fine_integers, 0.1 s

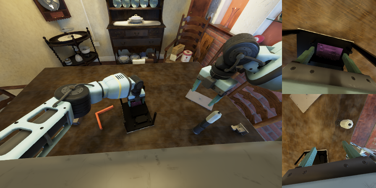R 399 -301 292, 0 0 -100, -93 -38 0, 85. L 551 4 40, -1 2 -100, 22 -97 -2, 92. Base. Camera 148 -5 625, 64 -4 -77, -6 -100 0
39945,-30070,29205,26071,-17504,-63,8477,55135,431,4042,-31001,-3512,49,9215,0,0,0

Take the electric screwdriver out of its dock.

39942,-30069,29204,26070,-17505,-62,8477,55141,479,5474,-31002,-3514,51,9215,0,-2,0
